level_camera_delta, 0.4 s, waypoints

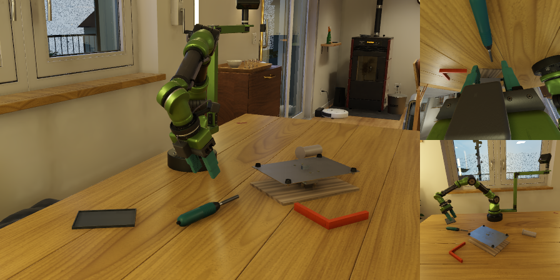R -10 356 1062, 32 87 36, -75 0 67, 50. Camera 1244, 0 26 97, 100 -1 0

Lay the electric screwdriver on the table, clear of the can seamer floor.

R500498500500500500500
